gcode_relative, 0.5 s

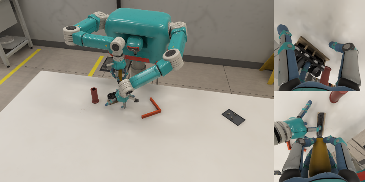R 393 -14 942, 2 1 -100, -100 -5 -2, 30, tips 0 -20 123, 22 0 123, 0 23 123, -21 0 123. L 441 3 792, -35 -32 -88, 65 60 -47, 74, tips 0 41 121, 92 0 112, 0 -46 121, -96 0 109. Base. Camera 1302 339 1649, -74 -20 -64, -27 96 2

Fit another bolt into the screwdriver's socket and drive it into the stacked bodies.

T1 G91 G1 X-0.2 Y-0.4 Z10.0 A0.0 B0.0 C0.2 S14.1
T1 M100 (thumb) 0.0 -1.1 0.2
T1 M100 (ring) -1.2 0.0 0.7
T2 G91 G1 X0.0 Y0.0 Z-0.5 A0.0 B0.0 C0.0 S57.6
T2 M100 (middle) 0.0 6.2 -0.3
